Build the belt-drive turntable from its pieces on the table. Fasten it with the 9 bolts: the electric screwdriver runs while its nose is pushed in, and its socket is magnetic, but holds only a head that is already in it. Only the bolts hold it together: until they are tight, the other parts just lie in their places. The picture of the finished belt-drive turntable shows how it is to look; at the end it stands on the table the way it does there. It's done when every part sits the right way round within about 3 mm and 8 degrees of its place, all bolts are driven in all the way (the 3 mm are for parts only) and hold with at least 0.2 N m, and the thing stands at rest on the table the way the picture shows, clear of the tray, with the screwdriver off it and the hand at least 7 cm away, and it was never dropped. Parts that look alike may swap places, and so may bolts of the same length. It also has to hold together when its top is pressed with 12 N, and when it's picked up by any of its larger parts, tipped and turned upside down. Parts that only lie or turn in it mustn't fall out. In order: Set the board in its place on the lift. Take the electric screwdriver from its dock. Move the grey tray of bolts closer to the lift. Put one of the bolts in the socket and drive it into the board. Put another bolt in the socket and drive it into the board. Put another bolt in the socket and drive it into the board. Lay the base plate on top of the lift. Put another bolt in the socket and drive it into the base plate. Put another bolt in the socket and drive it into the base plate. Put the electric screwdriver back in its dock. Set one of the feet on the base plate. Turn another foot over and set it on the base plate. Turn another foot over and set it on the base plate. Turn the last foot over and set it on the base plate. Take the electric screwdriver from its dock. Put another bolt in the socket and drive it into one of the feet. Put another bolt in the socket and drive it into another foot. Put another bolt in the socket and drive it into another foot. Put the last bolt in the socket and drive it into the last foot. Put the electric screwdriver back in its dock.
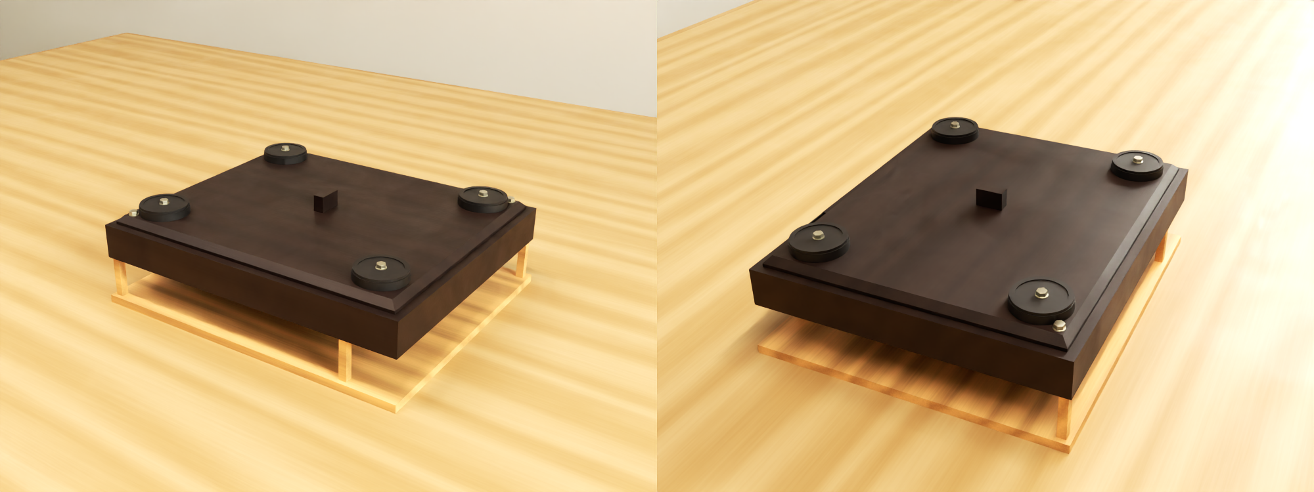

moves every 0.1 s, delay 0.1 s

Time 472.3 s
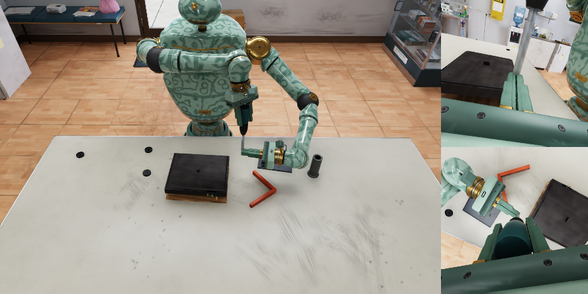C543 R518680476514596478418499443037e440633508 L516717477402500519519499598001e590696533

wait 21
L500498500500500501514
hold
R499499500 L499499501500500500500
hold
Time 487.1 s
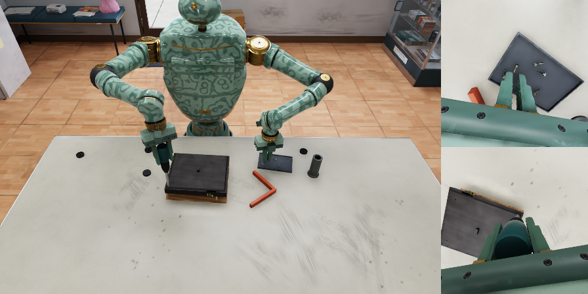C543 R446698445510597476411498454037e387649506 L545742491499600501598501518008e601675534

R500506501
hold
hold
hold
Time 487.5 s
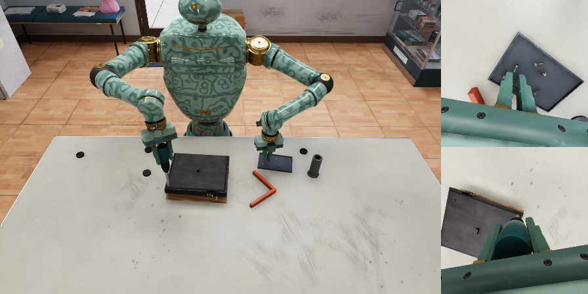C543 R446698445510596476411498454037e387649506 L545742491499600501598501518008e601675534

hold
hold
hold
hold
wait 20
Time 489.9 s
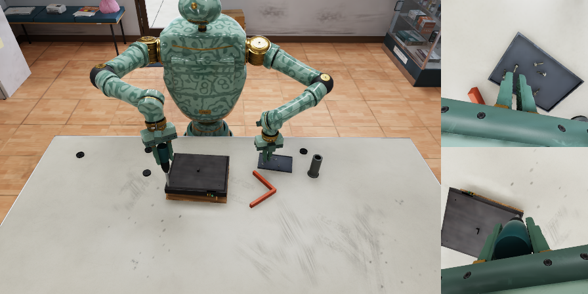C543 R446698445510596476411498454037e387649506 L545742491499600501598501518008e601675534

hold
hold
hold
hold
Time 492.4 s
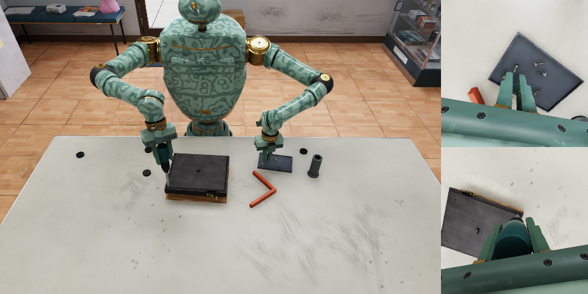C543 R446698445510596476411498454037e387649506 L545742491499600501598501518008e601675534

L500501500500502500500
L500502501500503500500
L500503501500505500500
L500504502500506500500
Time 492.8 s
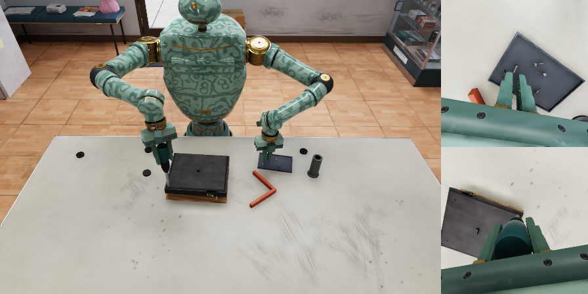C543 R446698445510596476411498454037e387649506 L545743491499600501599501515008e601675534

L500504502500506500500
L500504501500506500500
L500504500500504500500
L500504500500502500500
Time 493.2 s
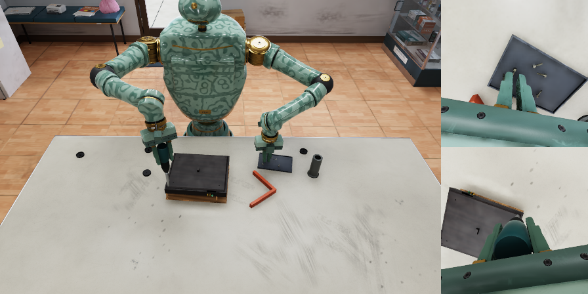C543 R446698445510596476411498454037e387649506 L545745492499600501600501506008e601675535

L500504500
L500504500
L500504500
L500503500
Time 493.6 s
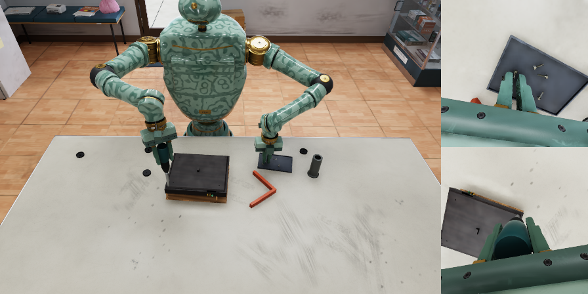C543 R446698445510596476411498454037e387649506 L545747492499600501600501504008e601676535

hold
hold
hold
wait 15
L499501500500500500492
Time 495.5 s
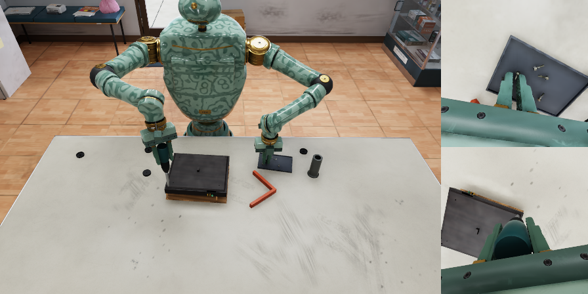C543 R446698445510596476411498454037e387649506 L545747492499600501600501505008e601676535

hold
hold
L500501500
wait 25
L500500500
L500496500
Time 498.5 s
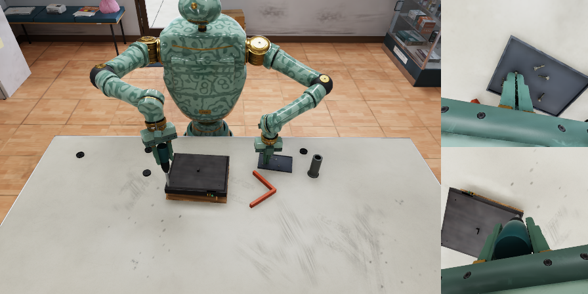C543 R446698445510596476411498454037e387649506 L545747492499600501600501505002e601676535

L499490499
L496480498500499501500
L490473496501496503500
L475476490503489508500
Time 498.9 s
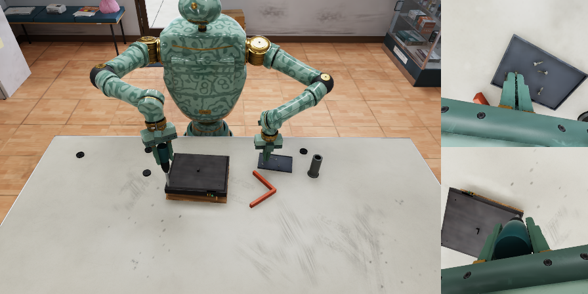C543 R446698445510596476411498454037e387649506 L544741491498600501600502506002e601674534

L461483485504483512500
L454488483506479514500
L451490482507478515500
L451491481507479515500
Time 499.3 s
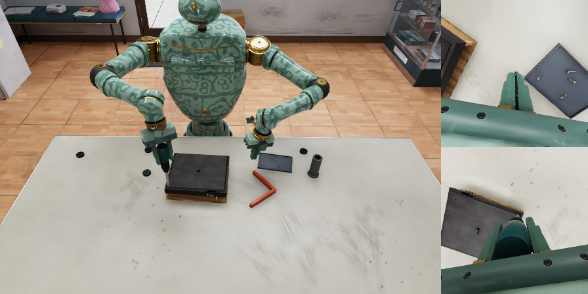C543 R446698445510596476411498454037e387649506 L527734485480598506593517533002e596676528

L452491481509479515500
L451490480510479515500
L451489480511479514500
L451488480512480514500
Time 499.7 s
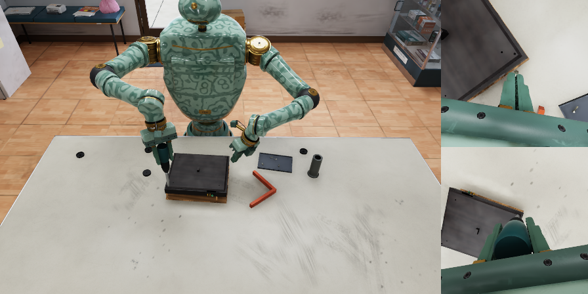C543 R446698445510596476411498454037e387649506 L505729477457590510573528563002e585683519

L452489481513481514500
L452489480515481514500e465519488
L452489479516482513500
L452489480516483513500
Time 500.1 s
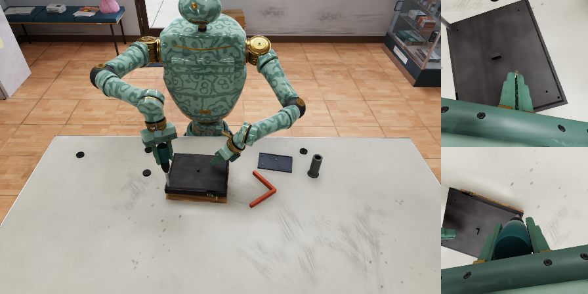C543 R446698445510596476411498454037e387649506 L485724468437577514546522586002e571690513

L454489481516484512500
L460492483516486511500
L468497486513489509500
L479504491508493506500
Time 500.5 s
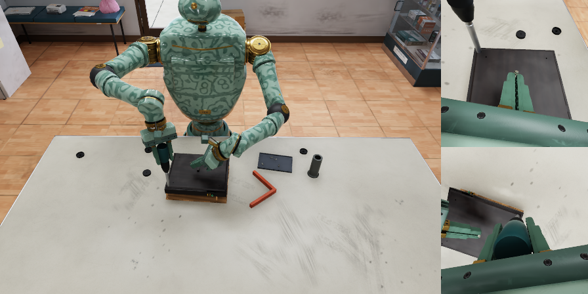C543 R446698445510596476411498454037e387649506 L466720461423561516524505597002e554694509

L489509496504496503500
L495512498502498502500
L498512499501499501500
L500511500
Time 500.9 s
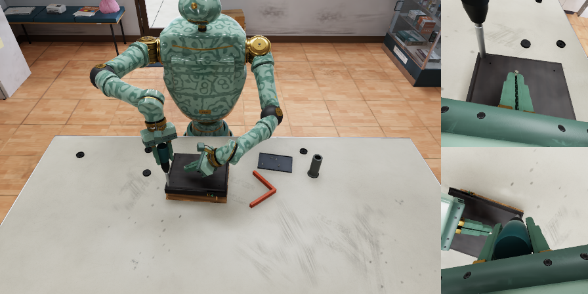C543 R446698445510596476411498454037e387649506 L461724459419556516519500598002e548697509

L500511500
L500510500
L500508500
L500505500
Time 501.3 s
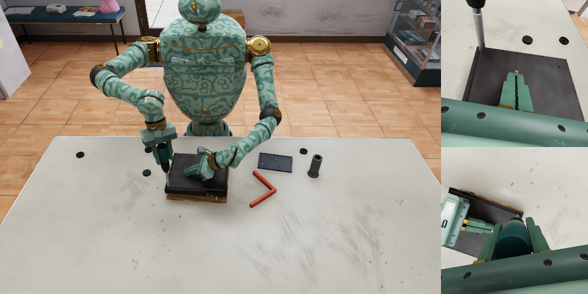C543 R446698445510596476411498454037e387649506 L461729459419556516519500598002e547698510

hold
hold
hold
hold
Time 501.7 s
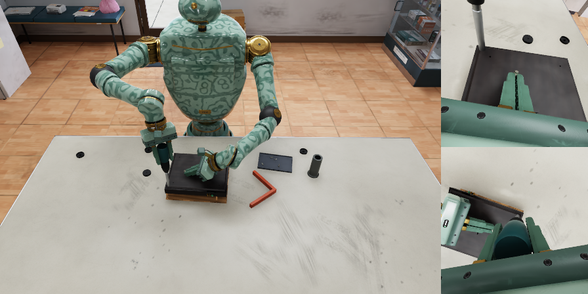C543 R446698445510596476411498454037e387649506 L461729459419556515519500598002e547699510

hold
hold
L500502500
L500503500
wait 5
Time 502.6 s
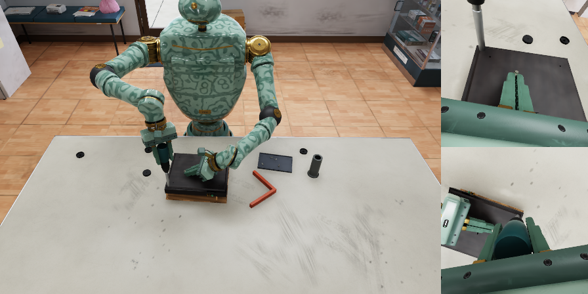C543 R446698445510596475411498454037e387649506 L461729459419556515519500598002e547699510

hold
hold
hold
hold
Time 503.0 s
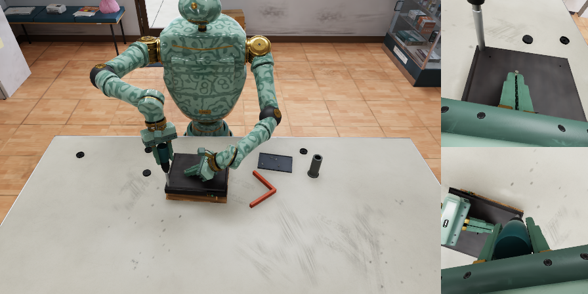C543 R446698445510596475411498454037e387649506 L461729459419556515519500598002e547699510

Le503494497
hold
hold
hold
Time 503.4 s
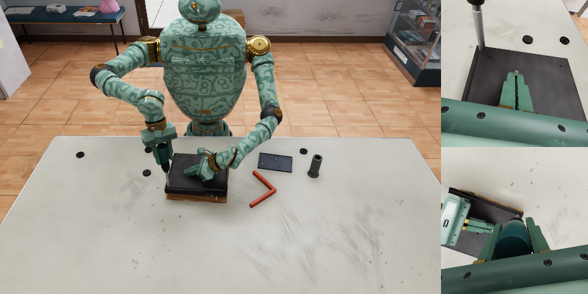C543 R446698445510596475411498454037e387649506 L461729459419556516519500598002e548697509

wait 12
R500505500
R500502500
R500500500
R500500500501499500500
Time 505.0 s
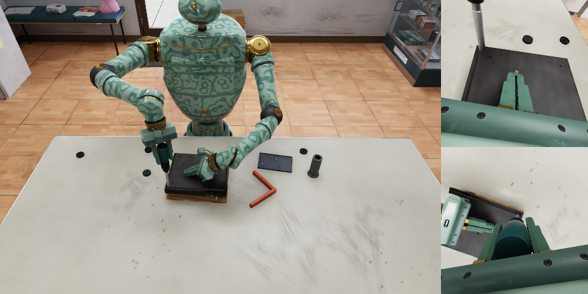C543 R446697445510596476411498454037e387649506 L461729459419556516519500598002e548697509

R500500500501498500500
R500500501500497500500
R500500501
R500498500
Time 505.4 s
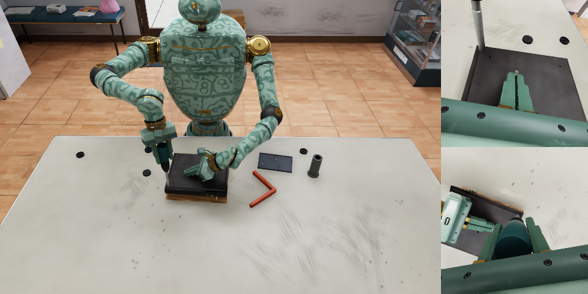C543 R446697445511596476412498452037e387649506 L461729459419556516519500598002e548697509

R500497500
R500495500
R500493500
hold
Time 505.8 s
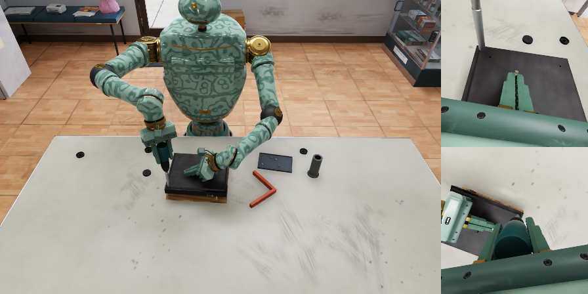C543 R446696445511597477412498452037e387649506 L461729459419556516519500598002e548697509

hold
hold
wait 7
R500498501 L500502500
R500493501 L501497500
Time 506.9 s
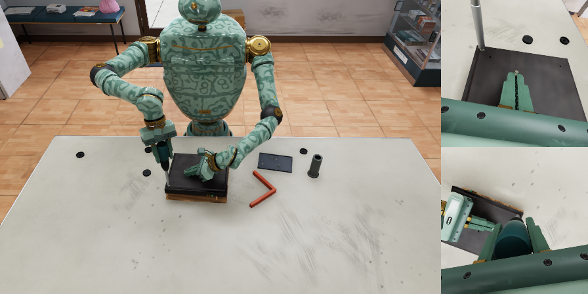C543 R446695445511597476412498452037e387648506 L461729459419556516519500598002e548697509

R500487501 L501491501
R501479501500499500500 L501480502
R505474503 L505475503500500501500
R517477508500497500500 L516479507501500504500
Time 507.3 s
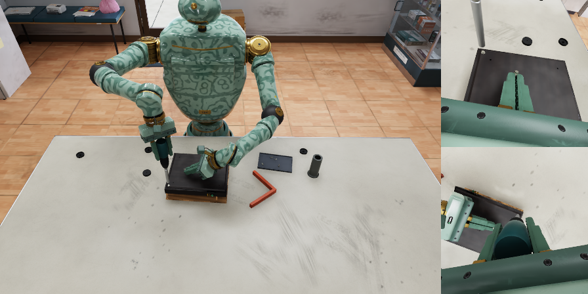C543 R446690445511597477413498451037e388646506 L461725459419557515519500598002e549696509

R530484513500494500500 L528486510501500507500
R539487517500493500500 L539492512502500509500
R542488519500493500500 L544495513502501510500
R544489521500492500500 L545498515502501511500
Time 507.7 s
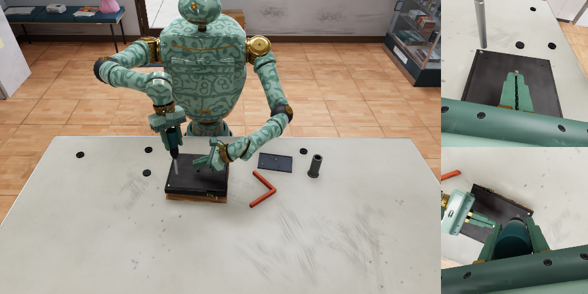C543 R458683449513597478416499445037e394641505 L472718463414549516518500598002e561697513

R544490522500492500500 L543499516503501511500
R545491523500492500500 L543499516503501511500
R545491522500492500500 L543498515502500511500
R544491521500492500500 L543498516502500510500
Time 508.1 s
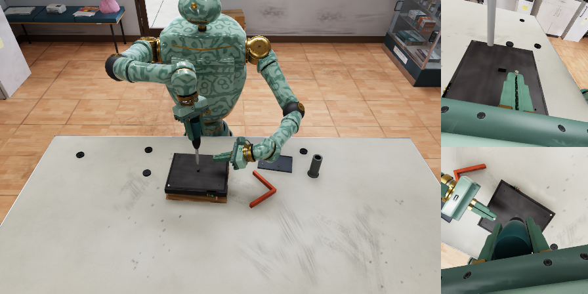C543 R477679458515597479424498436037e406637503 L491718469408535518519500598002e575701523

R544492521500493500500 L542499516502501510500
R544492521500492499500 L539499513502501509500
R543491520500492499500 L533499510502500508500
R543490519500492499500 L523498507501500506500
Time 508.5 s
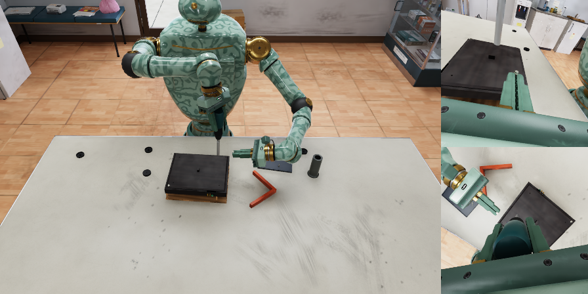C543 R497676467517597482432499427037e421635503 L510717475404521518519499598002e585702533

R543491519499493500500 L513499505
R537494517499494500500 L506499503500501501500
R529497514499495499500
R516502508
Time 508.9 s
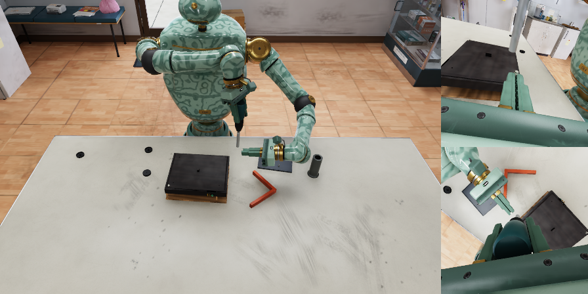C543 R515673475519597484440498420037e438633507 L517717477403515519519499598002e588701536

R504506503
R499505501
hold
hold
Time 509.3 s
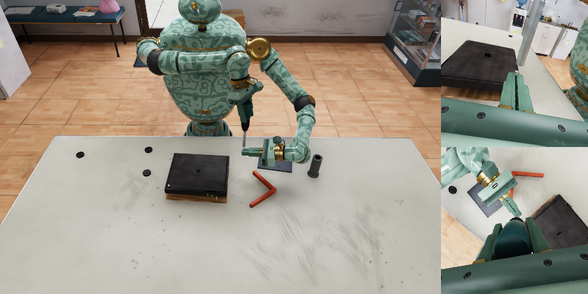C543 R519675476520596483442498419037e441635507 L517717477403515519519499598002e588701536

hold
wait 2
R500498501500499500500
hold
R499499501500500500500
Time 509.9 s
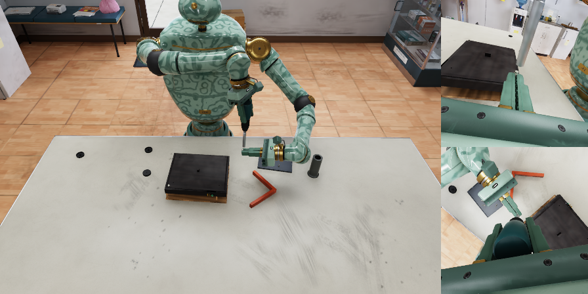C543 R519675476521597484442499418037e441635507 L517717477403515519519499598002e588701536

R499499501
hold
hold
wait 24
R499501501
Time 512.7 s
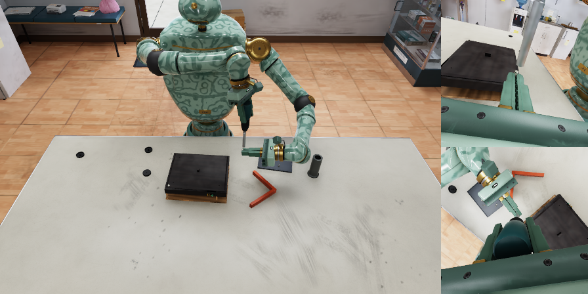C543 R519675476520597484442499418037e441635507 L517717477403515519519499598002e588701536

R498504501
R497505501
R497504500
hold
